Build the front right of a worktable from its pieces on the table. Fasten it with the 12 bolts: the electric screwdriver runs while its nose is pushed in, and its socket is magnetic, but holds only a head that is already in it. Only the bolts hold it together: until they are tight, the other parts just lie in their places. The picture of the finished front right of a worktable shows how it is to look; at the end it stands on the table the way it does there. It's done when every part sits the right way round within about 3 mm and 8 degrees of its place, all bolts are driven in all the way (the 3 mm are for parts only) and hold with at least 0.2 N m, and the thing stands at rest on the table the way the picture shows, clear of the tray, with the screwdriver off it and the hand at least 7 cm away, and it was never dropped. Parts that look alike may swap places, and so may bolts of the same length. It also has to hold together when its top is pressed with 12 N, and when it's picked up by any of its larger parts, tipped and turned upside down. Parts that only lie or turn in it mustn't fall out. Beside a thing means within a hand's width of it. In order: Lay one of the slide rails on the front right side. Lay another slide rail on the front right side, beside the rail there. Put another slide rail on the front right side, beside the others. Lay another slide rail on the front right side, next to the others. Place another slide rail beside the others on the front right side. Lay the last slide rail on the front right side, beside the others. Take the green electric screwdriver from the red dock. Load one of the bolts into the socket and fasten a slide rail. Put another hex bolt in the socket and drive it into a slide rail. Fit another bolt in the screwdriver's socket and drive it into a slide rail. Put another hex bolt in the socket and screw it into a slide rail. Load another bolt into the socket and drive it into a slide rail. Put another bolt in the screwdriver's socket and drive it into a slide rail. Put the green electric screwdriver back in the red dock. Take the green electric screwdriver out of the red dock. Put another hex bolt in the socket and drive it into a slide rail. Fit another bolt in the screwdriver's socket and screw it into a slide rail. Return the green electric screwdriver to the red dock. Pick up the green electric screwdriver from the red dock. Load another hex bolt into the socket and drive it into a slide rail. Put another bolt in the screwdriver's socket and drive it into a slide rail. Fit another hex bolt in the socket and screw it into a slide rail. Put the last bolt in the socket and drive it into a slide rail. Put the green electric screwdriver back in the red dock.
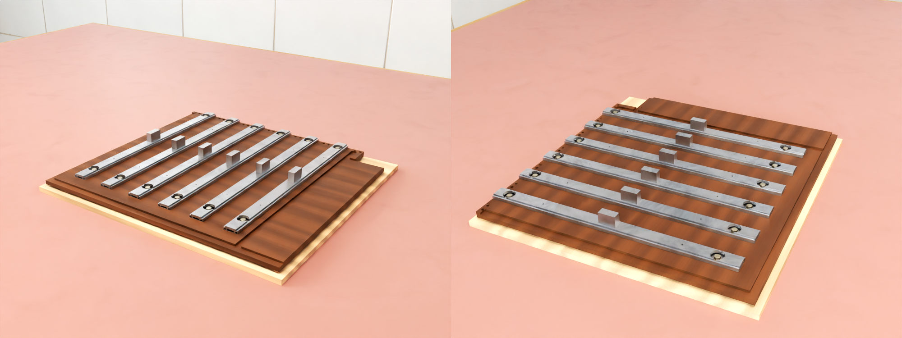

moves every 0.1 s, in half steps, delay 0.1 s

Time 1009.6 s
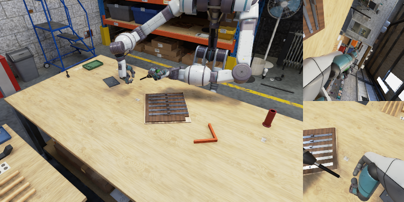C537 R463684559549579537463558427000t524544634i527573636m509553589e470638669 L496640529436423495539462584000t585384598i532444596m507450588e644658525

R565516471476472513500 L558504512470514476500
R563518472476474513500 L560504511470514476500
R564518474478474511500 L561502515469514478500
R569518477478472511500 L561500517469514478500m500499496e576440456
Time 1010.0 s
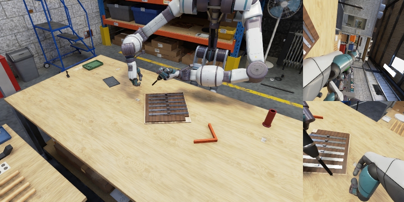C537 R476687552533589532474541412001t524543633i527574636m509555593e473642671 L508642533424437517541473587000t585384598i532444596m507450588e661650514

R569520479476472513500 L561502517470514476500
R567518477476474513500 L561500515470514476500
R566518473478474513500 L558502514468514476500
R566516473478472513500 L558500512468514476500
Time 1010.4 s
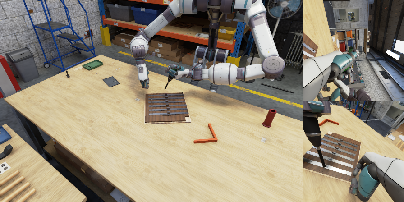C537 R490692547519596522490524403001t524543633i527574636m509555593e477647673 L521644537418456536546485588000t585384598i532444596m507451588e678638506

R566516475476472513500 L558502514470514476500e566428473
R561516478478476511500 L554508515471514478500
R553514480482478510500 L548516514473512479500
R543512482483482508500 L532528507482510485500
